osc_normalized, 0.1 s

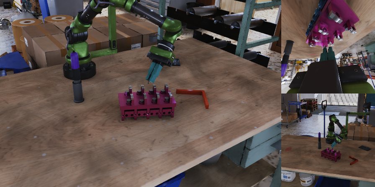R 492 106 153, 17 -60 -78, 94 34 -5, 6. Camera 1270 -463 631, -72 49 -49, 55 84 2

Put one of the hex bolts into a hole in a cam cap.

[0.024, -0.040, -0.030, -0.028, -0.017, -0.030, 1.00]
